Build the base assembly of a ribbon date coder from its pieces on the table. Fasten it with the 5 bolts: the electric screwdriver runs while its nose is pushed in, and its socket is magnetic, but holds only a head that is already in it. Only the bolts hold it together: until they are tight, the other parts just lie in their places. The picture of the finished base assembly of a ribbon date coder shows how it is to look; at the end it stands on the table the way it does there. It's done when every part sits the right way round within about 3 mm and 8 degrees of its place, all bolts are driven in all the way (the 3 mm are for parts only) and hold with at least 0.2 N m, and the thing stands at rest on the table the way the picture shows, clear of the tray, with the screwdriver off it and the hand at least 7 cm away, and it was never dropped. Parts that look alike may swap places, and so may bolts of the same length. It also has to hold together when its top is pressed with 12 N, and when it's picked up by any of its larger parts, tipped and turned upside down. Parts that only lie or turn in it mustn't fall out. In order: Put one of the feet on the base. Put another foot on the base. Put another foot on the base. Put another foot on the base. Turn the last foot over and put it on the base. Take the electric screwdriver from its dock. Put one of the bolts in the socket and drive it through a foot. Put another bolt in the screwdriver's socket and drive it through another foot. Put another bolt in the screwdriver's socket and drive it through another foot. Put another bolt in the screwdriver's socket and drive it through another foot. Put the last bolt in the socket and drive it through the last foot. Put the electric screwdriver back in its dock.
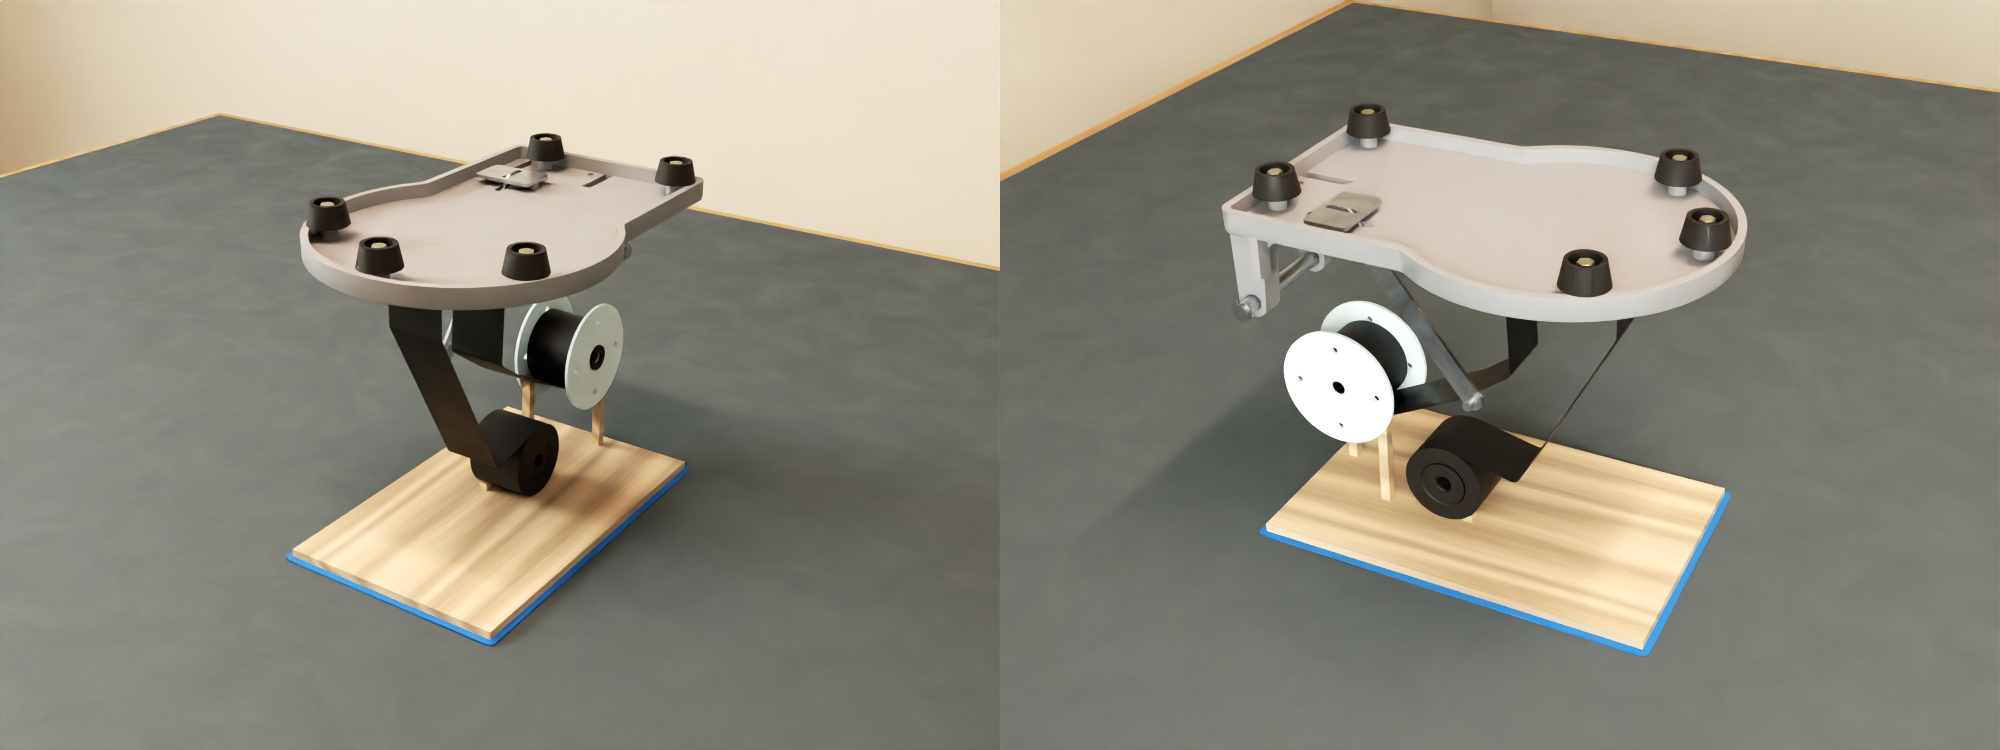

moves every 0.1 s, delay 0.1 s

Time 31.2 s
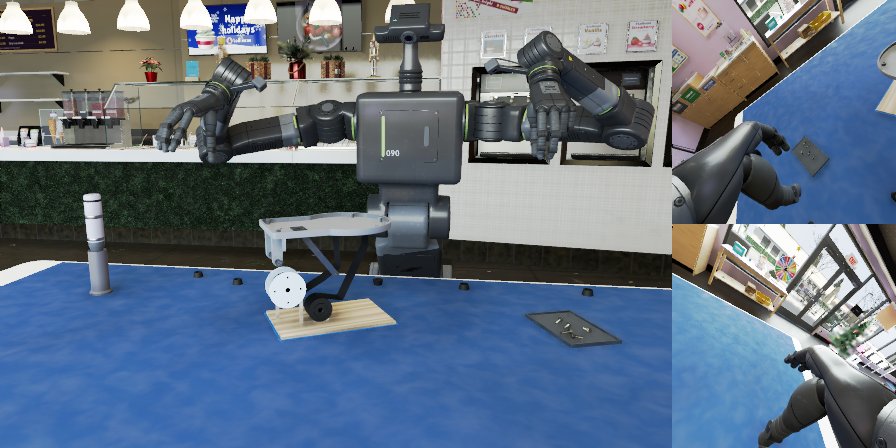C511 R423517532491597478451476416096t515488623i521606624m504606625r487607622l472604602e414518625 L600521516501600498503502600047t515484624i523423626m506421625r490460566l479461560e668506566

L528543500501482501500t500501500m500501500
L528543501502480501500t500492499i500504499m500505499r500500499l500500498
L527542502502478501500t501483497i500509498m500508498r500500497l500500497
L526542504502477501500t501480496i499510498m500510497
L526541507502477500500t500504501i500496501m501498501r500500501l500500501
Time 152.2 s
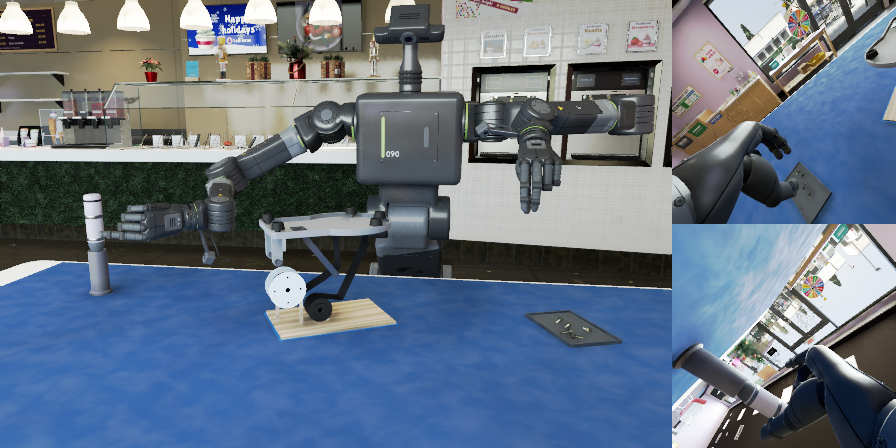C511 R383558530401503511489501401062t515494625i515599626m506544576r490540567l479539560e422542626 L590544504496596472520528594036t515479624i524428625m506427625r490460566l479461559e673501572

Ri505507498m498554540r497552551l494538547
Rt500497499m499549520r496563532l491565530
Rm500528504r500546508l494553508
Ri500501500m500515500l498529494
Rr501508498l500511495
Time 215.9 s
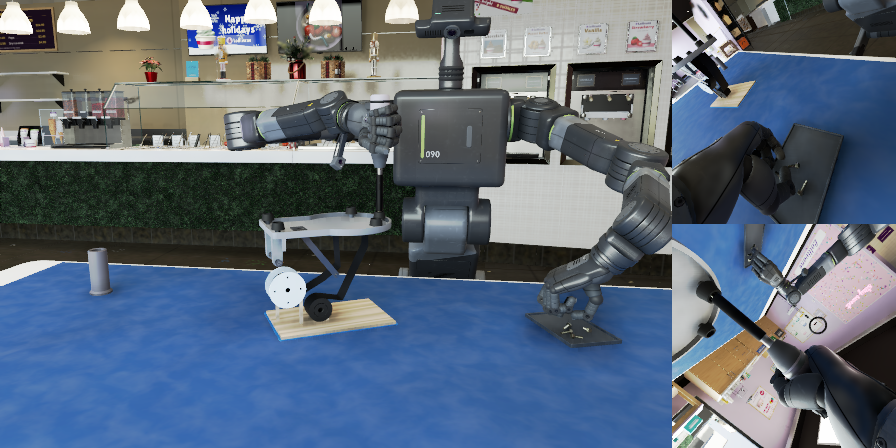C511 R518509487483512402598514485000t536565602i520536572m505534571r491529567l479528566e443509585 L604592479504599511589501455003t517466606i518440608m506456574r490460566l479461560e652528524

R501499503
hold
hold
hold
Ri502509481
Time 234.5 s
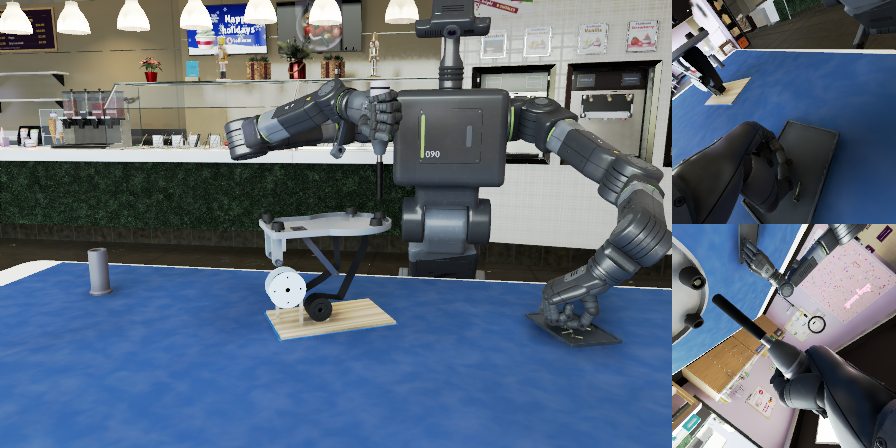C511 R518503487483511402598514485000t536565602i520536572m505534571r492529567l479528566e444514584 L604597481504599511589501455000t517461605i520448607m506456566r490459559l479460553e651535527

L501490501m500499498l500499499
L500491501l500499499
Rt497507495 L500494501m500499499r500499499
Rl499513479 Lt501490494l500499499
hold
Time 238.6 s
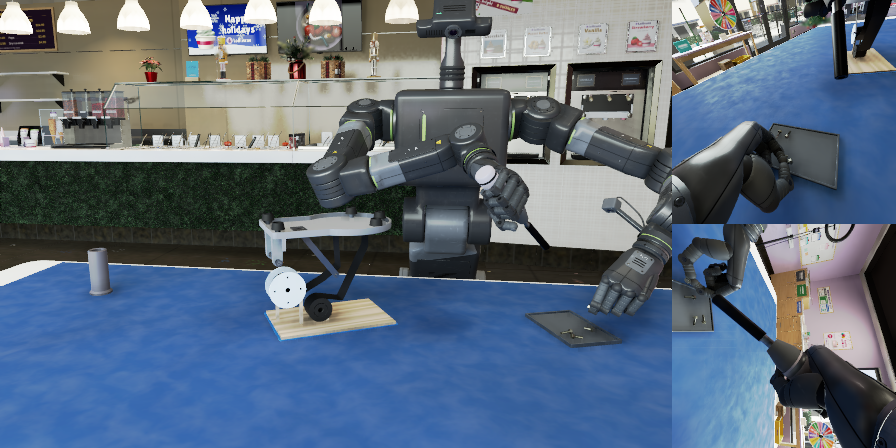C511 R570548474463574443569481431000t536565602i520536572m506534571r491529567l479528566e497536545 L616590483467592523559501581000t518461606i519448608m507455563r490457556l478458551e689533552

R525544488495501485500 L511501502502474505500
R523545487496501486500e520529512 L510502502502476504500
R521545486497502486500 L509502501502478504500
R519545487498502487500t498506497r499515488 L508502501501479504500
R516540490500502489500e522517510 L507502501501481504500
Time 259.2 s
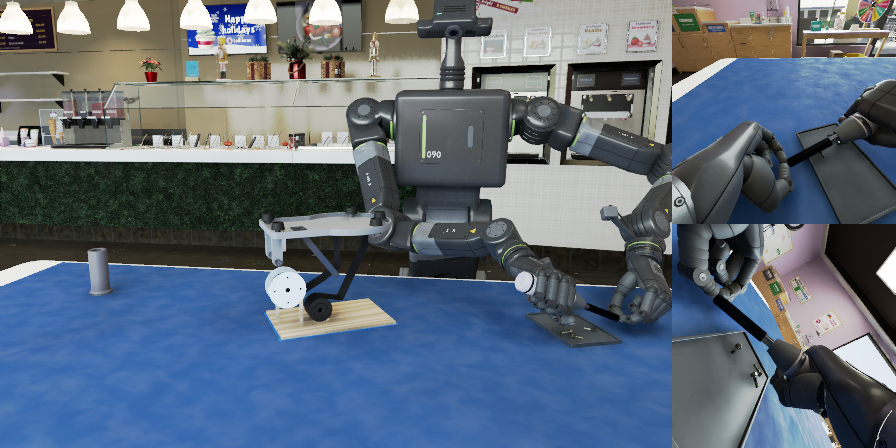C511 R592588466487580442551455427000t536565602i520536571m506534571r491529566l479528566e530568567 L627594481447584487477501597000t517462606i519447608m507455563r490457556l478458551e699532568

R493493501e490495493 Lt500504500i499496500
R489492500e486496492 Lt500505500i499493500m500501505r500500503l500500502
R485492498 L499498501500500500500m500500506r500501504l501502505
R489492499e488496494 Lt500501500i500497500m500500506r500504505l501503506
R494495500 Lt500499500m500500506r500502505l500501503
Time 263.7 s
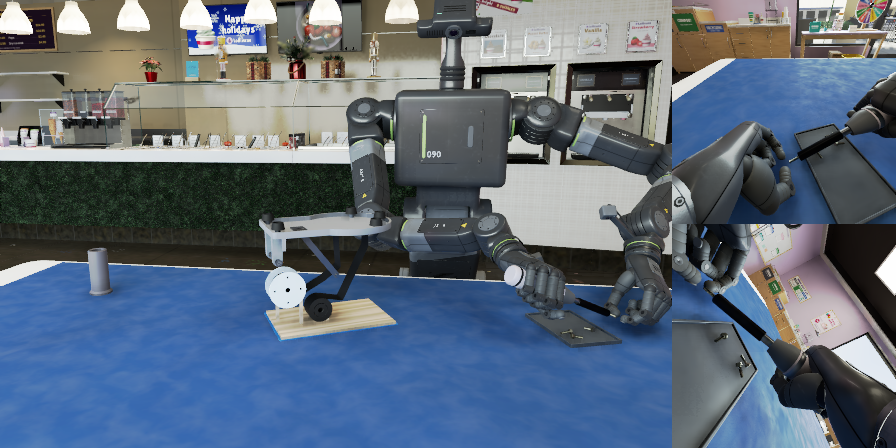C511 R586584465486580441551455427000t536565602i520536571m505534571r491529566l479528566e522565563 L626593481447584487479501598003t517466606i518440608m507457574r490459566l479461560e699532568

R476468501496496508500e462479481 L489491495500512494500
R468461501494495511500 L484491491500515492500
R465458502494494513500 L480492489500518490500
R463457504494494514500m500509485 L477493486499520489500
R462456504493494515500 L474493484498522488500
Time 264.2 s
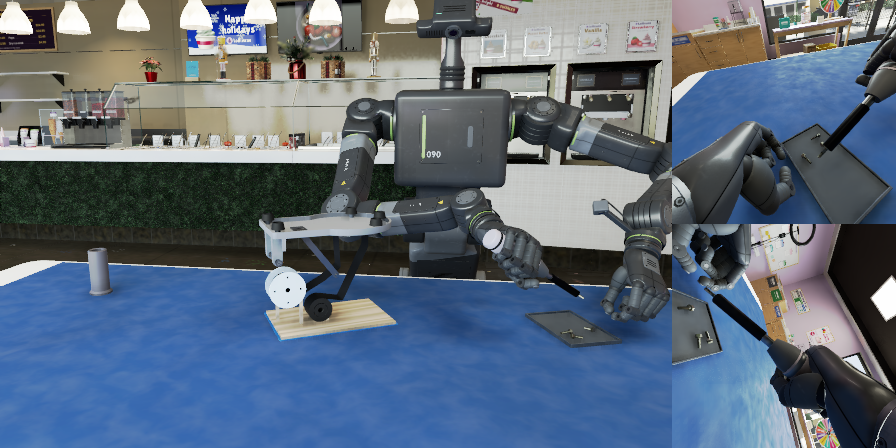C511 R573568465479571433564458436000t536565602i520536571m505534571r492529566l479528566e505557556 L620591477456590500503502600003t517466606i518440608m507457574r490459566l479461560e696530561

R461456504493494515500 L473494483497523488500
R462455504493494515500r498514488 L472495483496525487500
R462455504493494515500 L474498484496524488500e472500470
R462455504493493515500 L477500486495521489500
R462456504494493514500 L484502490495516492500
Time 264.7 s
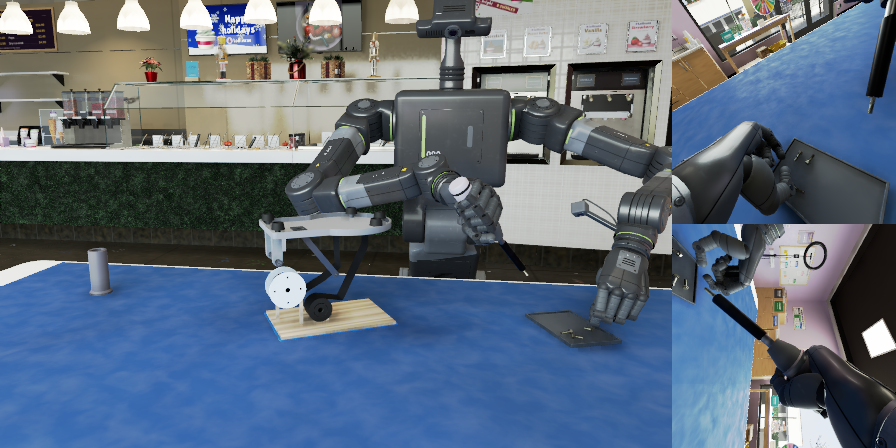C511 R555546466470554421580469449000t536565602i520536571m505534571r491529566l479528566e485545555 L608590469477597509542501591003t517466606i518440608m507457574r490459566l479461560e684532545

R463455504494493514500 L490504495496511495500
R463455504494492515500 L495503498498506497500
R464455504494491515500
R463455504494491514500
R463455505493491514500
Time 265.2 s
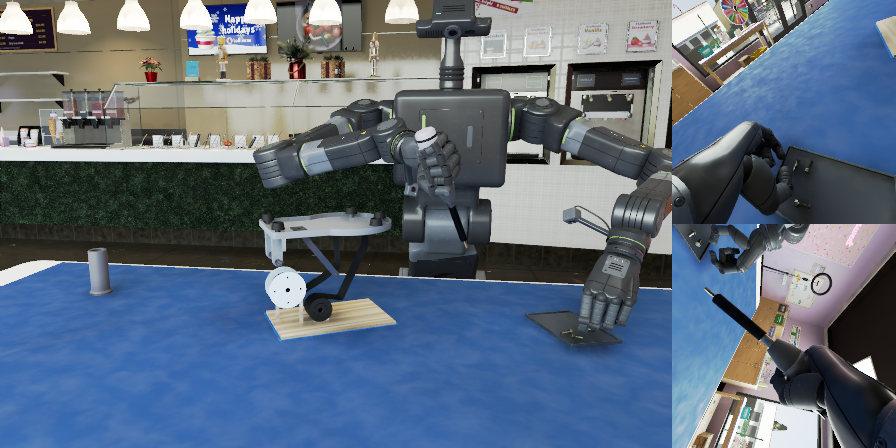C511 R537524467471536411592486464000t536565602i520536571m505534571r491529566l479528566e466527559 L605592467485599508554502584003t517466606i518440608m507457574r490459566l479461560e678532540

R462455506493490515500e468453525
R461456507493490516500
R463462508493490515500
R469473508493491514500
R476486506495493511500r498514488
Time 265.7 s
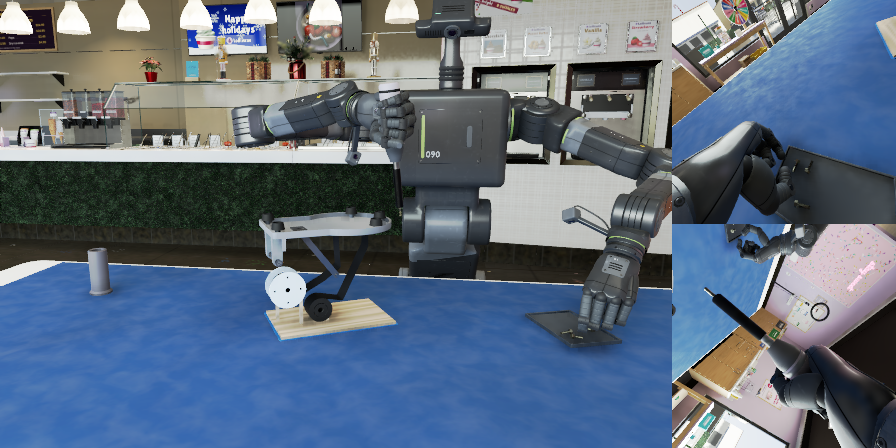C511 R520504470480516403598507481000t536565602i520536571m505534571r491529566l479528566e450506571 L605592467485599508554502584003t517466606i518440608m507457574r490459566l479461560e678532540

R485499503
R493505501500499502500
R498504501
hold
hold
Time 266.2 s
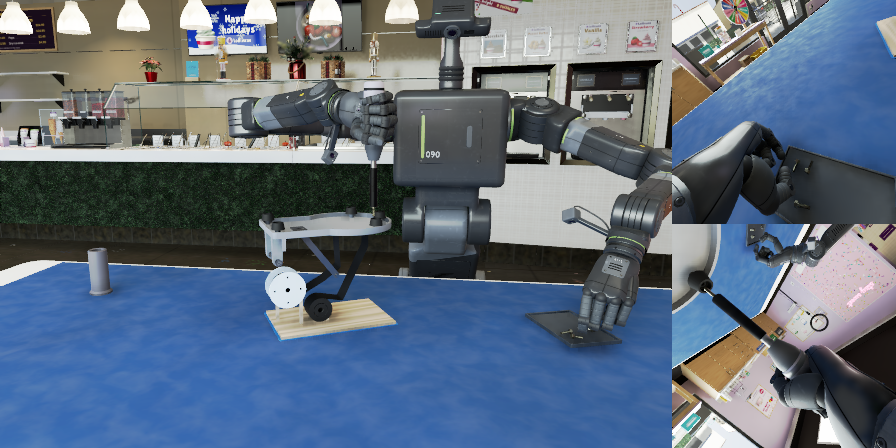C511 R514504470483511402598514485000t536565602i520536571m505534571r491529566l479528566e447501577 L605592467485599508554502584003t517466606i518440608m507457574r490459566l479461560e678532540

hold
hold
Rt498505496
hold
hold
hold
Rl498512481
Rt498505498
hold
hold
hold
Rt497505497l499513481
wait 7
Rl499512480
Rt498505497
hold
hold
hold
hold
hold
hold
R502499500
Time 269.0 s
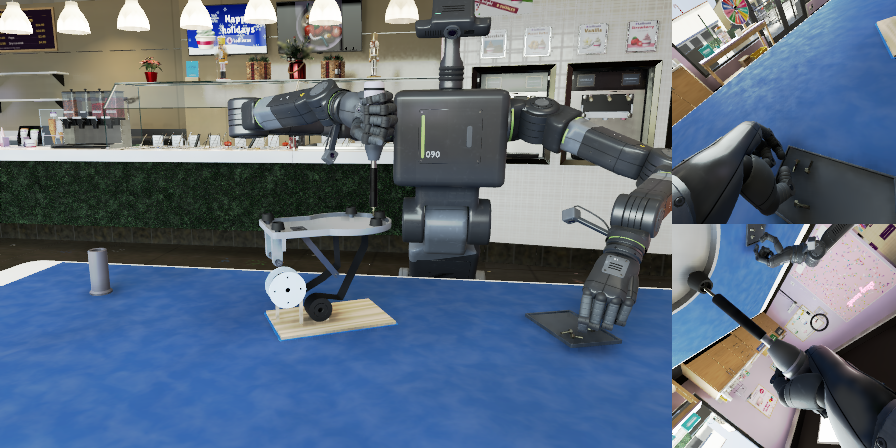C511 R514504470483511402598514485000t536565602i520536571m505534571r491529566l479528566e447501577 L605592467485599508554502584003t517466606i518440608m507457574r490459566l479461560e678532540

R503501499
R503502499
R502502501
R501501502
R501501502m501509486
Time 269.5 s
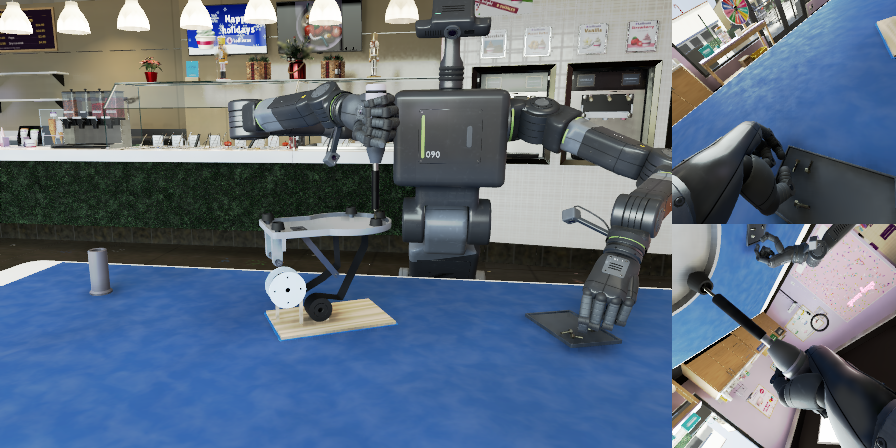C511 R515505470483511402598514485000t536565602i520536571m505534571r491529566l479528566e447502576 L605592467485599508554502584003t517466606i518440608m507457574r490459566l479461560e678532540

R501501501r497514488
R501501501
R501500501
R501500501m500509486
R501501501
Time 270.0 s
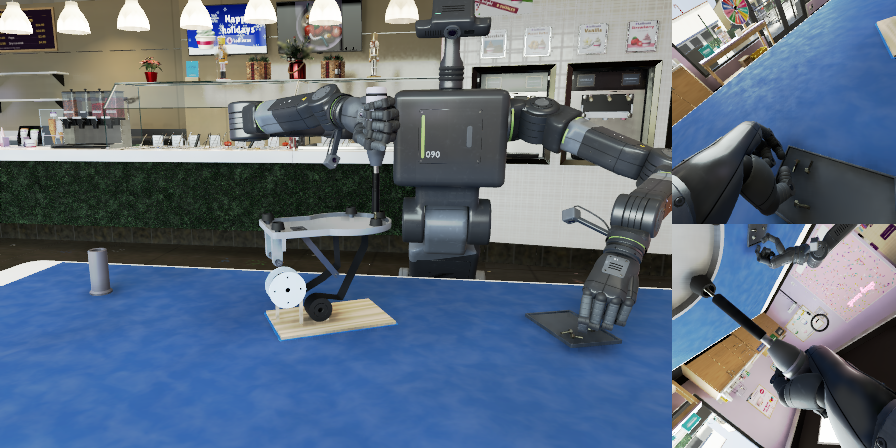C511 R515506470483511402598514485000t536565602i520536571m506534571r491529566l479528566e447503576 L605592467485599508554502584003t517466606i518440608m507457574r490459566l479461560e678532540

R500501501r498514488
R500501502
R500501502
R501501501
R500500501m499509486
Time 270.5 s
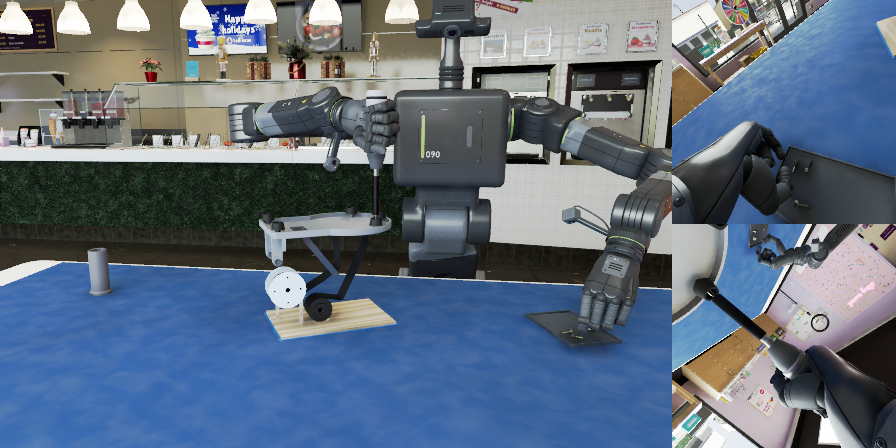C511 R515508470483511402598514485000t536565602i520536571m506534571r491529566l479528566e447504576 L605592467485599508554502584003t517466606i518440608m507457574r490459566l479461560e678532540

R501500501r499515488
R500501501
R501501501
R501501502
hold
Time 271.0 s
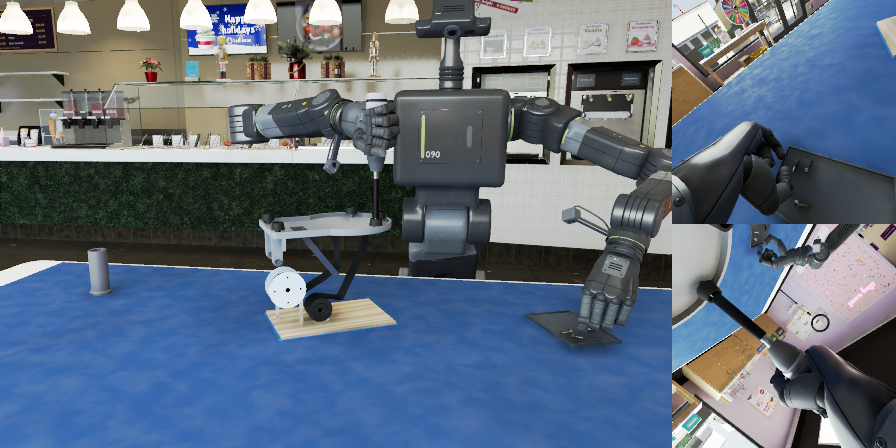C511 R515509469483511402598514485000t536565602i520536571m505534571r491530567l479528566e447505576 L605592467485599508554502584003t517466606i518440608m507457574r490459566l479461560e678532540

R500498501
hold
R500497501
hold
hold
Rm500509485r498514488
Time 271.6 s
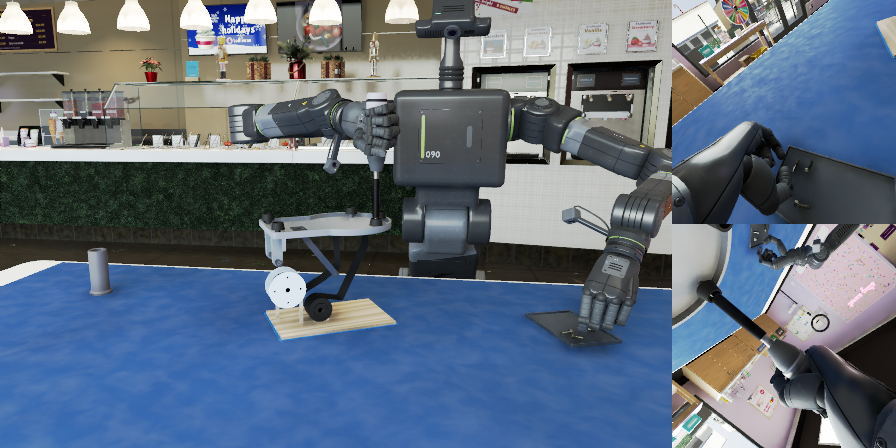C511 R515508469483511402598514485000t536565602i520536571m505534571r491530567l479528566e447505576 L605592467485599508554502584003t517466606i518440608m507457574r490459566l479461560e678532540

hold
hold
Ri502509483
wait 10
R501499502
Rt498504497r497514488
R501499503
hold
hold
R501499502
Rr498514488
hold
R500499501
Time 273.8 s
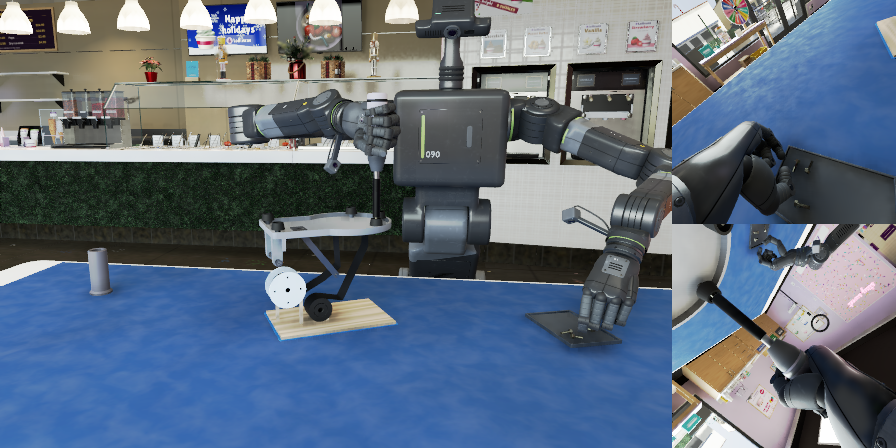C511 R516509470483511402598514485000t536565601i520536571m505534571r491529566l479528566e447505576 L605592467485599508554502584003t517466606i518440608m507457574r490459566l479461560e678532540

Rt498504498r499514488
R499499500
hold
R499499500
R500498500
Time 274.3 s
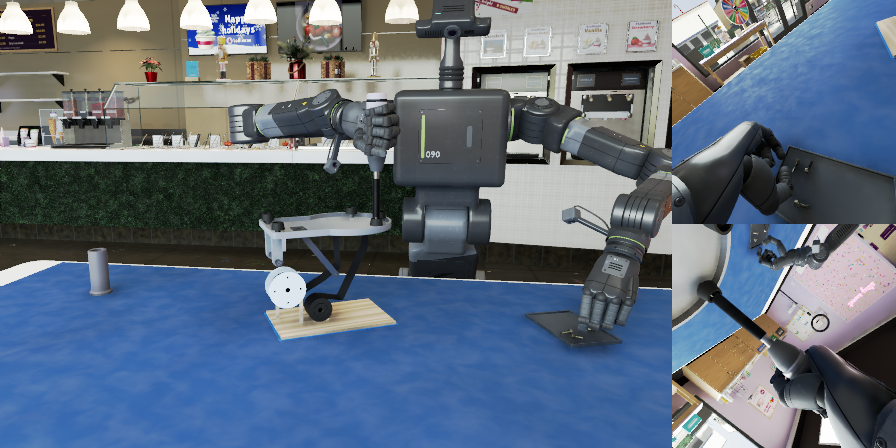C511 R515509470483511402598514485000t536565601i520536571m505534571r491529566l479528566e447505576 L605592467485599508554502584003t517466606i518440608m507457574r490459566l479461560e678532540

R500498500
R500498500
hold
Rm501509486
R500498502
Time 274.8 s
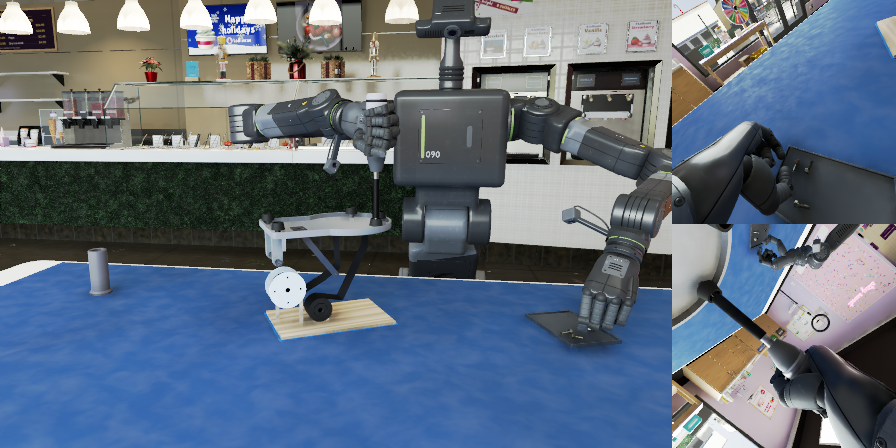C511 R515509469483511402598514485000t536565601i520536571m505534571r491529566l479528566e447505576 L605592467485599508554502584003t517466606i518440608m507457574r490459566l479461560e678532540

R501498503
Rt498505498
Rt498502500m500509485
hold
Rt497503499
Rt498502499
Rt498501499r498514488
Rm499509485
hold
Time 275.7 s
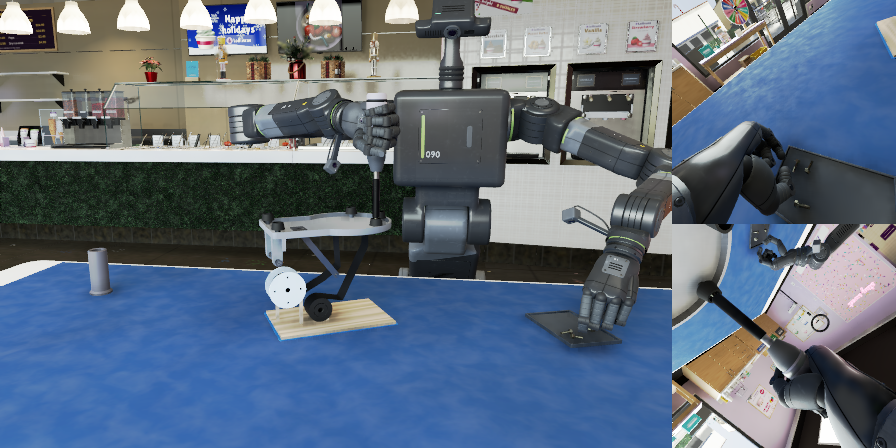C511 R515509470483511402598514485000t536563603i520535571m505534571r491529566l479528566e447505576 L605592467485599508554502584003t517466606i518440608m507457574r490459566l479461560e678532540

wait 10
R500500501
R500503501
R500505501i501509483
R500507501m500509486
R500507500501500500500
hold
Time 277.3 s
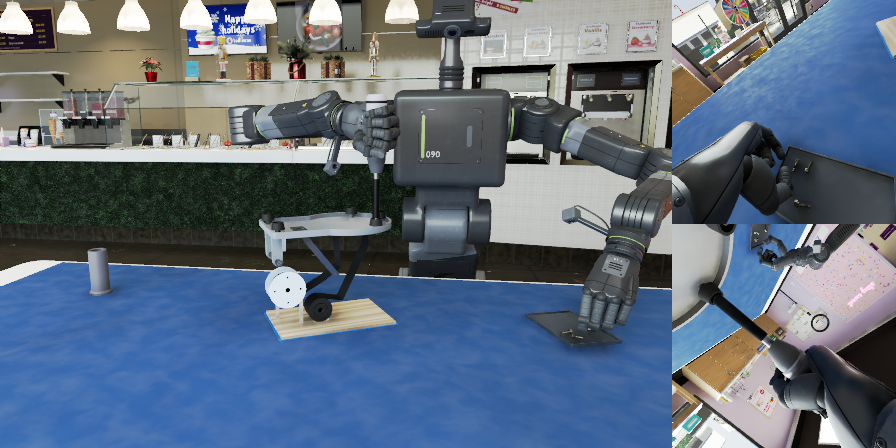C511 R515509470483511402598514485000t536563603i519535571m505534571r491529566l479528566e447506576 L605592467485599507554502584003t517466606i518440608m507457574r490459566l479461560e678532540

Rt498503499
hold
R500505500t498503498
Rt497504498
hold
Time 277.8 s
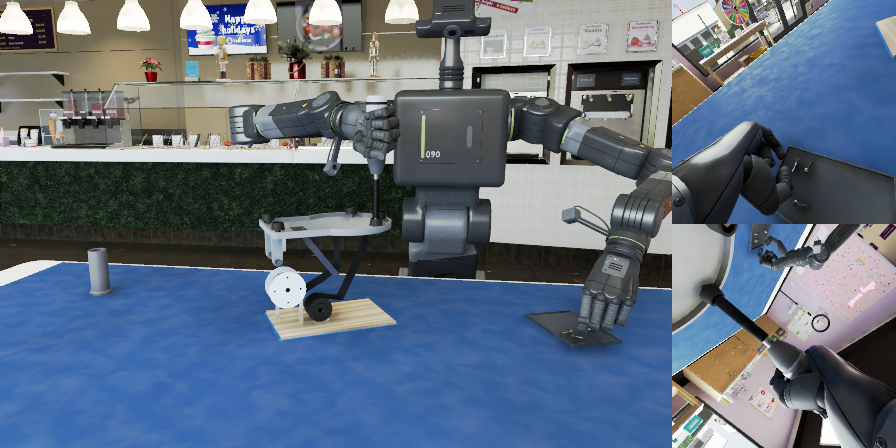C511 R515510469483512402598514485000t536564603i519535571m505534571r491529566l479528566e447505576 L605592467485599508554502584003t517466606i518440608m507457574r490459566l479461560e677532540

hold
R500505501
Rt497504497i502509483m501509485
R500505501t497505497
hold
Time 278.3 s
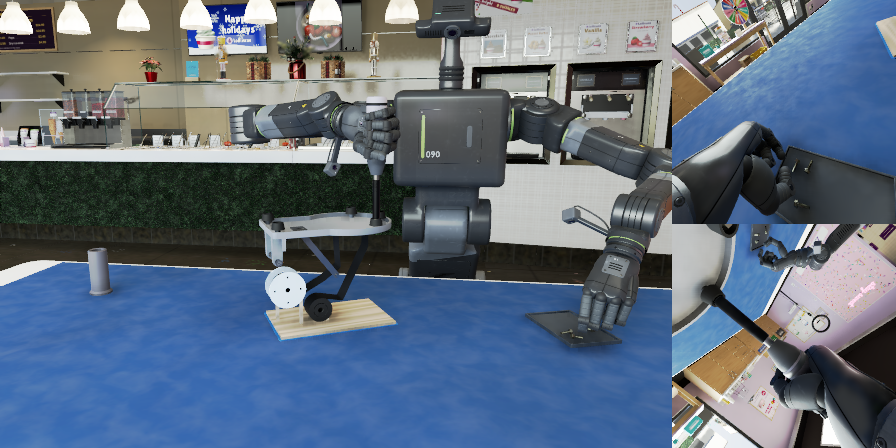C511 R515510469483512402598514485000t535564603i519535571m505534571r491529566l479528566e447505576 L605592467485599508554502584003t517466606i518440608m507457574r490459566l479461560e677532540

R499505501t499502499
hold
R500505501t500501500
R500505501
R500506501
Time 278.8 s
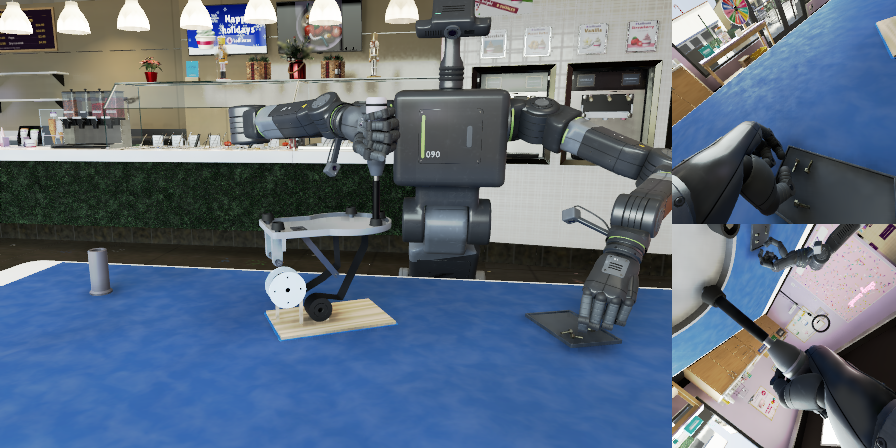C511 R515511469483512402598514485000t536564602i520535571m506534571r491529566l479528566e447505576 L605592467485599507554502584003t517466606i518440608m507457574r490459566l479461560e677532540

Rt498502499m500509486
Rt498503498
hold
Rt498502499
hold
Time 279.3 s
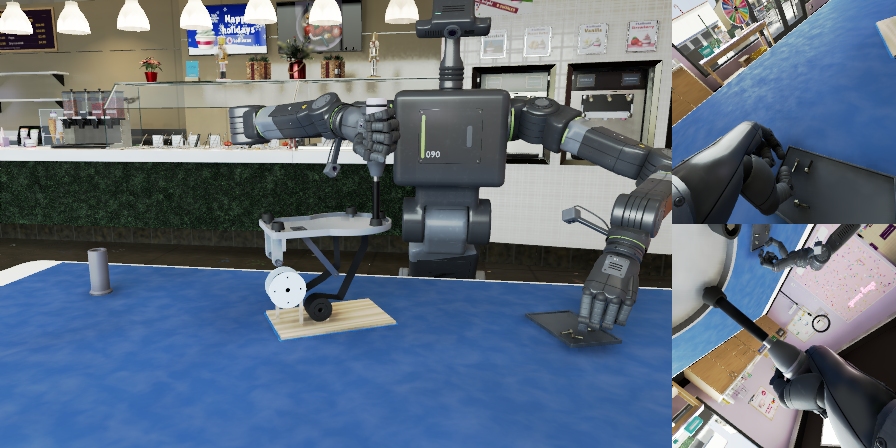C511 R515511469483512402598514485000t536564602i520535571m506534571r491529566l479528566e447506576 L605592467485599507554502584003t517466606i518440608m507457574r490459566l479461560e677532540

R500505501
hold
R500505501m499509485
hold
R500505501
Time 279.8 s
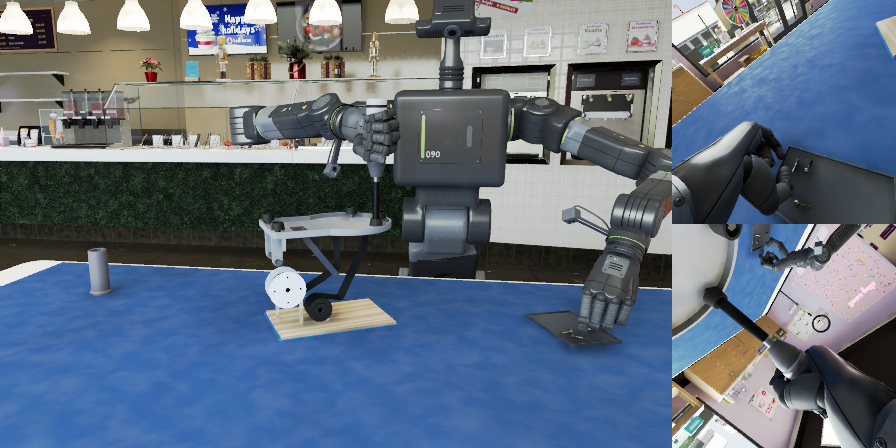C511 R515511469483512402598514485000t536563603i520535571m505534571r491529566l479528566e447506576 L605592467485599507554502584003t517466606i518440608m507457574r490459566l479461560e677532540

hold
hold
R500505501
hold
Rm500509485
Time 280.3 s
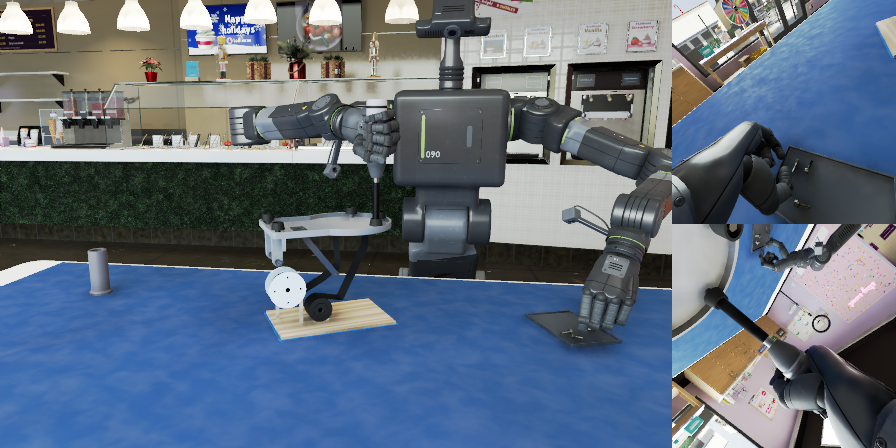C511 R515511469483512402598514485000t536563603i520535571m505534571r491529566l479528566e447506576 L605592467485599507554502584003t517466606i518440608m507457574r490459566l479461560e677532540

Ri502509483
R499505500
hold
Rt499502499
hold
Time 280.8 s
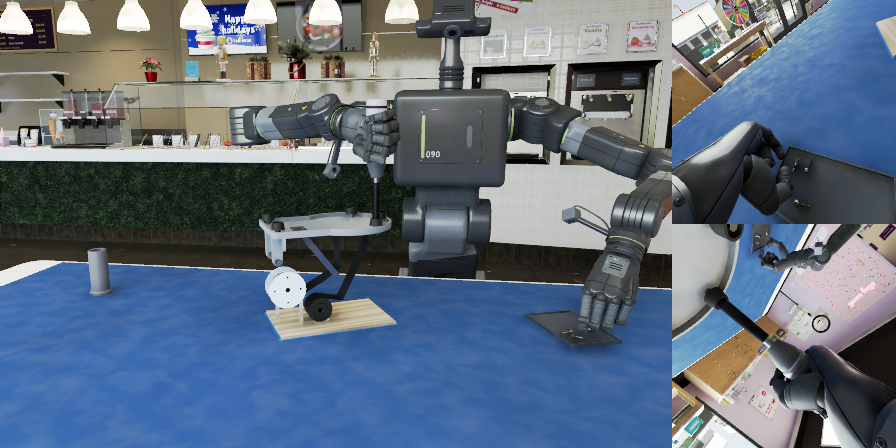C511 R515512469483512402598514485000t536563603i520535571m505534571r491529566l479528566e447506576 L605592467485599507554502584003t517466606i518440608m507457574r490459566l479461560e677532540

hold
Rm501509486
Re502525500
hold
hold
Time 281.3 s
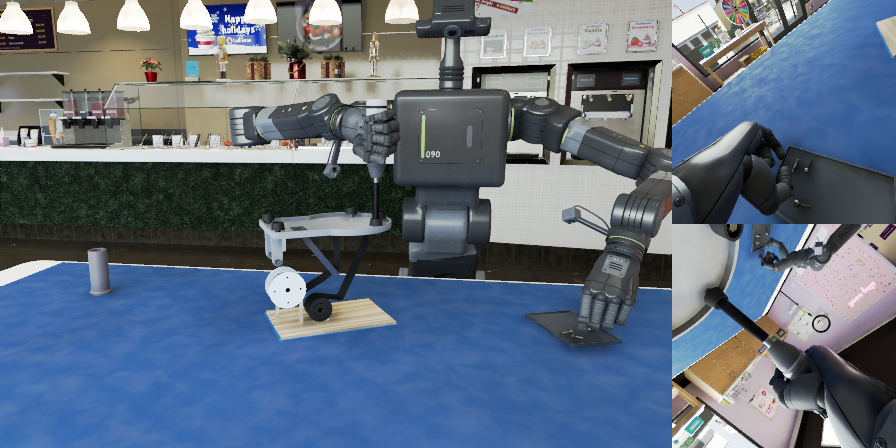C511 R515511469483512402598514485000t536563603i520535571m506534571r491529566l479528566e448508576 L605592467485599507554502584003t517466606i518440608m507457574r490459566l479461560e677532540

hold
hold
hold
Rm500509485
hold
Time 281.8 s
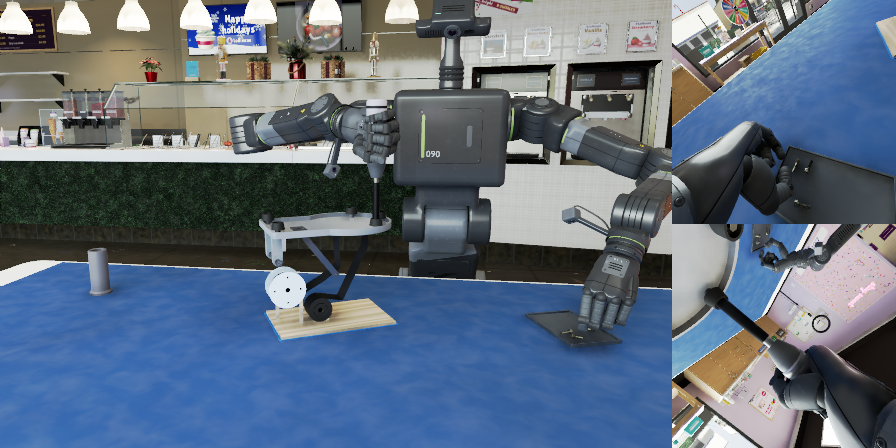C511 R515512469483512402598514485000t536563603i520535571m506534571r491529566l479528566e448511576 L605592467485599507554502584003t517466606i518440608m507457574r490459566l479461560e677532540

hold
hold
hold
hold
R500504501
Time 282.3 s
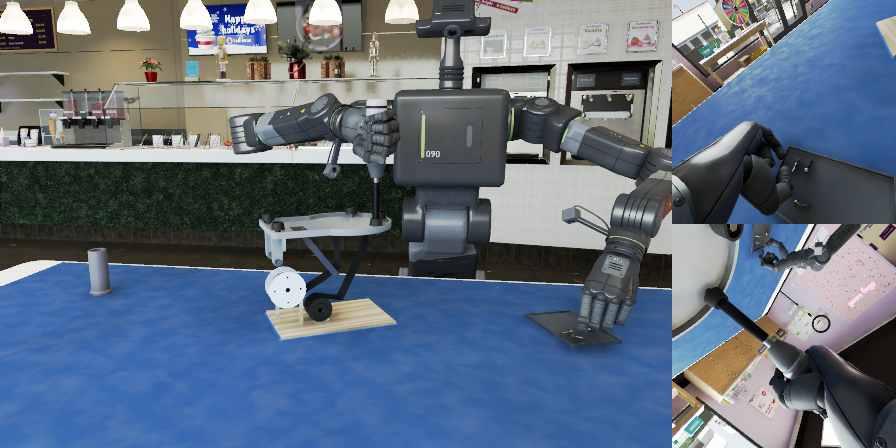C511 R515512469483512402598514485000t536563603i520535571m506534571r491529566l479528566e448511576 L605592467485599507554502584003t517466606i518440608m507457574r490459566l479461560e677532540

R500502502
R500500502m499509486l499512479
R500498503
R500497503
R500497503
R500497503r498515489
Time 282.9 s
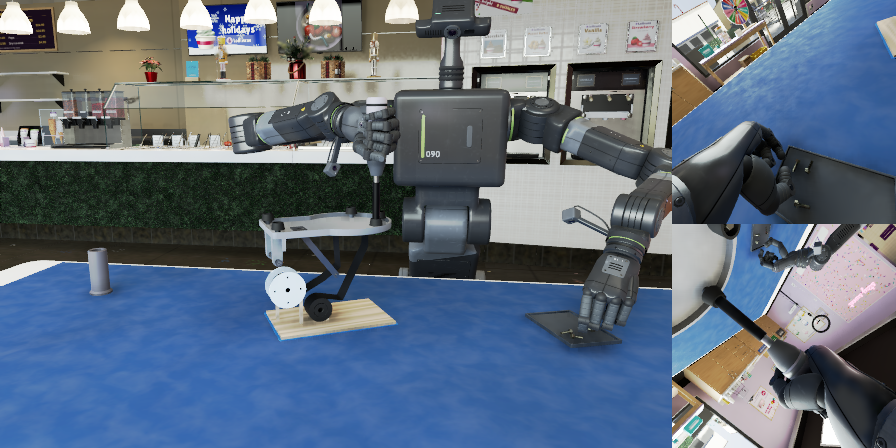C511 R515510469483512402598514485000t536563603i520535571m505534571r491529566l479528566e448510576 L605592467485599508554502584003t517466606i518440608m507457574r490459566l479461560e677532540

R500496502
R500494502
R500491502m500509485l499513480
R500488502
R501487501
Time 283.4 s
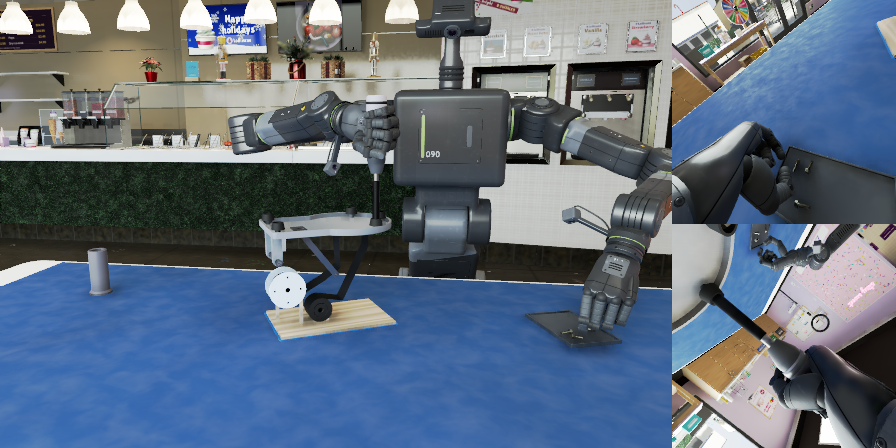C511 R515509470483511402598514485000t536563603i520535571m505534571r491530567l479528566e448510576 L605592467485599507554502584003t517466606i518440608m507457574r490459566l479461560e678532540

R501486501
R501484501
R500487502
hold
Rr498514488
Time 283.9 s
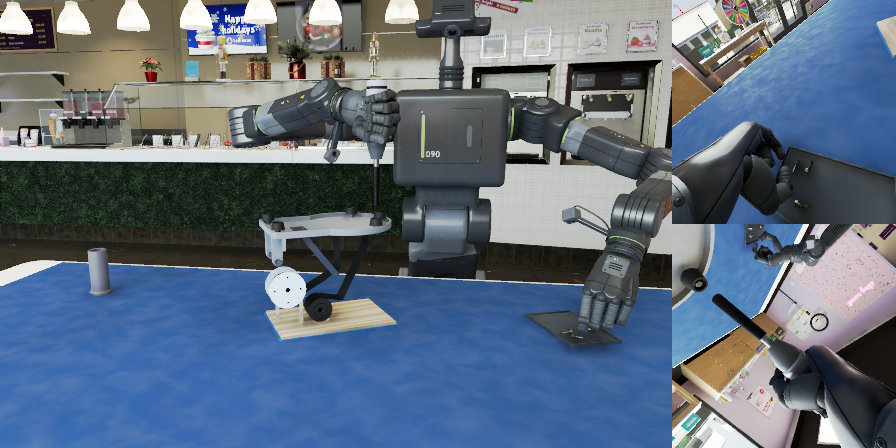C511 R515503470483511402598514485000t536563603i520535571m505534571r491530567l479528566e448506576 L605592467485599508554502584003t517466606i518440608m507457574r490459566l479461560e678532540

hold
hold
hold
hold
hold
Ri501510483
Rm500509486
hold
hold
Rt498503499
hold
Rt497504498
hold
hold
Rt498503498
Rt499502499r499515488
hold
hold
hold
Ri502510483
Rt498503498
Rt499502499
hold
hold
hold
Rr498514488
hold
hold
Rl499513481
hold
Rm500509485
hold
hold
hold
hold
hold
Rr498514488
hold
Rl498512480
hold
hold
Rl499513480
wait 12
Rr497514489 L499499502
L496501503
L495504504
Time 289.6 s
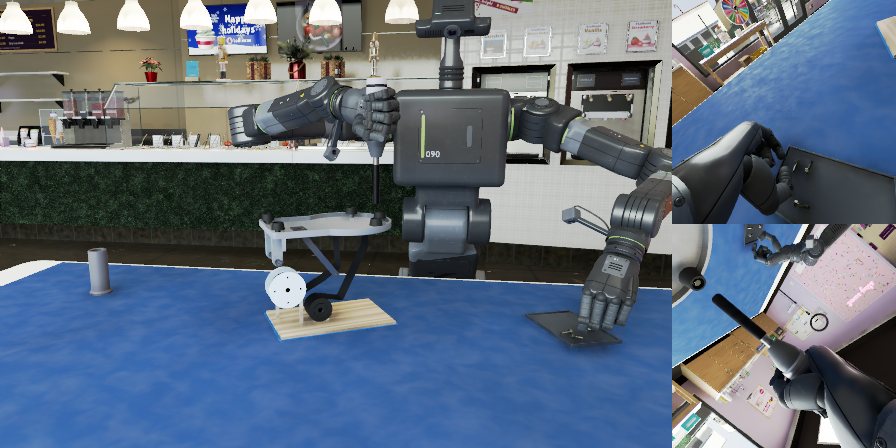C511 R515503470483511402598514485000t536563603i520535571m506534571r491529566l479528566e448506576 L605592467485599507554502584003t517466606i518440608m507457574r490459566l479461560e677532540

L495507504
Rr498514488 L497508503
L499508502
Rr499514488 L500507501
L500505501
